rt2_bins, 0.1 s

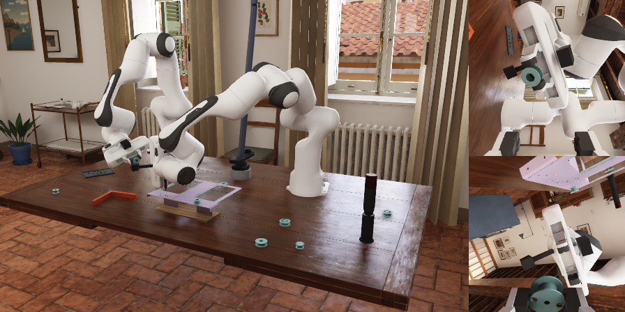R 494 -238 194, 41 87 -27, -81 48 33, 27. L 520 -136 212, -43 -90 0, -1 0 100, 46. Camera 1797 916 669, -85 -45 -27, -46 89 -1

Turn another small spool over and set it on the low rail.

0 129 139 132 131 108 129 182 128 128 128 128 128 128 107
